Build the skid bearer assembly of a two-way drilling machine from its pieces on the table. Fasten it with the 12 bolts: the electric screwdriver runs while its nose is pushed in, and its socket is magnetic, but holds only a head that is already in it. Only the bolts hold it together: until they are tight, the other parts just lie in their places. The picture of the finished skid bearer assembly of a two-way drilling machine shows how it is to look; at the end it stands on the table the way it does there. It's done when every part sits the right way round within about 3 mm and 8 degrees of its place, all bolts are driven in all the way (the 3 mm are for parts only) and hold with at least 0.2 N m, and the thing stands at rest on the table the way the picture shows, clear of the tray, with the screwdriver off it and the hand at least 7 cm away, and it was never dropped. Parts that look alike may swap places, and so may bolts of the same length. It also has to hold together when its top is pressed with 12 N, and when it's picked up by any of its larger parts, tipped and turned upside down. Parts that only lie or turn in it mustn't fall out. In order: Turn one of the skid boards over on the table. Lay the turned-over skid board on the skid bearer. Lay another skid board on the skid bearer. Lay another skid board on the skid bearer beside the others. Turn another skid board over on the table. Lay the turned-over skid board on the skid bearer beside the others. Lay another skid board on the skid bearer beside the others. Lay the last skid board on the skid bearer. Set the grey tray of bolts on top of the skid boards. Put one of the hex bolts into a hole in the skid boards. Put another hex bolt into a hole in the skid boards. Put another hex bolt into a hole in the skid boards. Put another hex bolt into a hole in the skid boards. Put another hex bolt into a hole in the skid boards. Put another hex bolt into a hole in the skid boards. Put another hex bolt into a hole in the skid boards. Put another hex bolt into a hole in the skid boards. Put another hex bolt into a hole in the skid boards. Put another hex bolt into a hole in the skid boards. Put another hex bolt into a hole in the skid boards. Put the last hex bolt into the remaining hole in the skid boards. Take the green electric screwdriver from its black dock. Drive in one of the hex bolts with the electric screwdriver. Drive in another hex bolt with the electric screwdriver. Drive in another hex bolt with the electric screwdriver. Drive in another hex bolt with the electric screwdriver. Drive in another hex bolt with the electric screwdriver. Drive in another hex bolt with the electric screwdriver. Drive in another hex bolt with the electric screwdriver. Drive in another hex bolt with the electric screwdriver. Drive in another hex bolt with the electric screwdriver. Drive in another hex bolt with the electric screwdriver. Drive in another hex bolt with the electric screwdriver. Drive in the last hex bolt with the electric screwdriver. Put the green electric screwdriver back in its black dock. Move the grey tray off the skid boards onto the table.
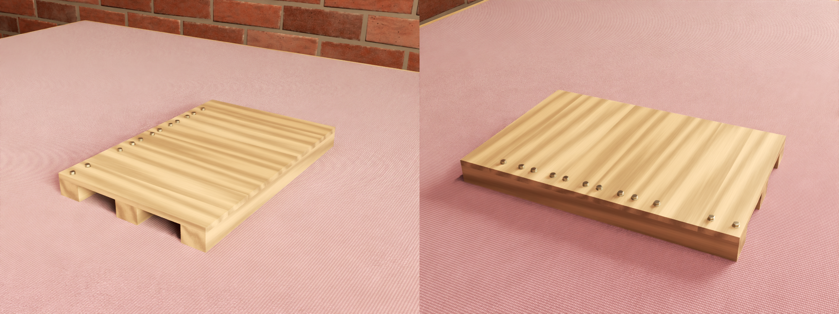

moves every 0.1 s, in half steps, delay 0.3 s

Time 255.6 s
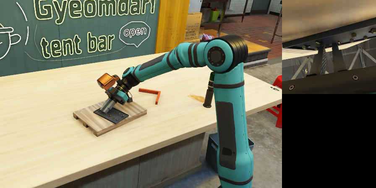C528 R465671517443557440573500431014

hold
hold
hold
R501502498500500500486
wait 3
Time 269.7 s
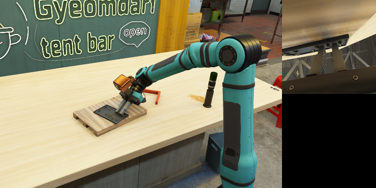C528 R485671515449557436578500437014

hold
hold
hold
hold
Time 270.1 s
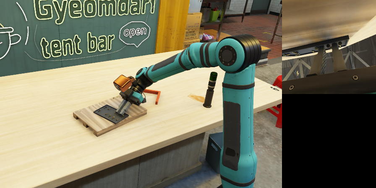C528 R485671515449557436578500437014

hold
R501500498500500500486
hold
hold
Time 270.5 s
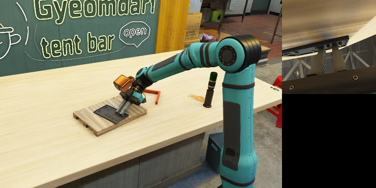C528 R485671515449557436578500437014

hold
hold
hold
hold
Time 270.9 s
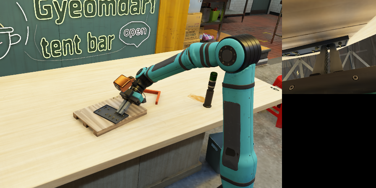C528 R485671515448557436578500437006

hold
hold
hold
hold
hold
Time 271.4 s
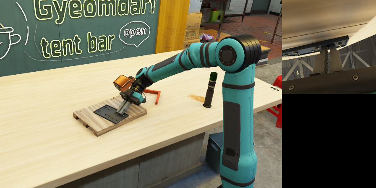C528 R485671515448557436578500437006

hold
hold
hold
hold
hold
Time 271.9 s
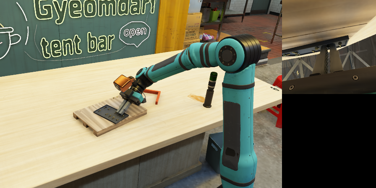C528 R485671515448557436578500437006

hold
R501494498
R500488500502500499500
R495476511511502491500
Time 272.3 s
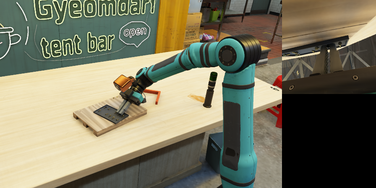C528 R485671515448557436578500437006

R489464524522502483500
R480462540538504470500
R473464555550506458500
R470476566561508447500
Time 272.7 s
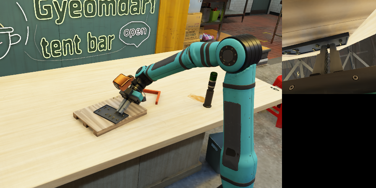C528 R484668518452564441577500437006

R470484574567508443500
R469490578569508441500
R468492580570508439500
R467496582569508437500
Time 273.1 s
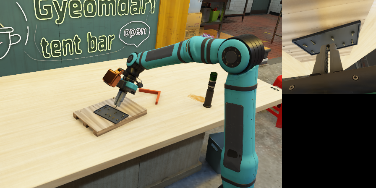C528 R480664527469588463575499434006

R468500580569508437500
R470508574564508440500
R472514567558506446500
R478520552546504457500
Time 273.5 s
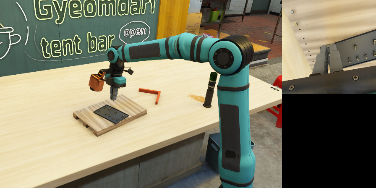C528 R474664540502600501572499430006

R485524537532502470500
R494520519518502482500
R500514508
hold
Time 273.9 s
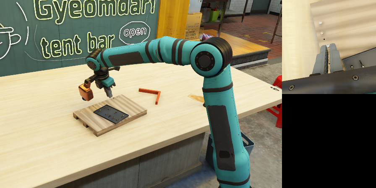C528 R470667549528592528569501428006

hold
hold
hold
R502498499
